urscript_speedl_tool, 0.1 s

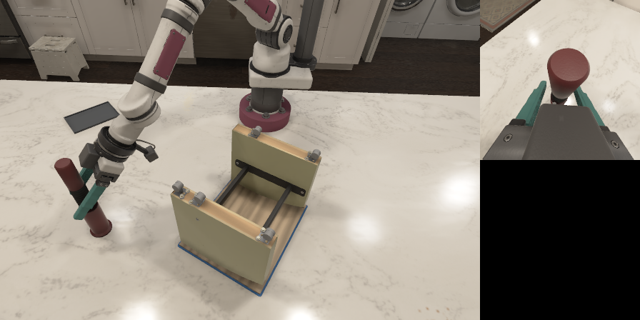R -310 496 349, -59 74 -31, -46 0 89, 56. Camera 610, 3 72 69, 100 -4 0

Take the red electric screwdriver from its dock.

speedl(in_tool([0.000, 0.000, 0.000, 0.00, 0.00, 0.00]), a=5)
rq_move(78)
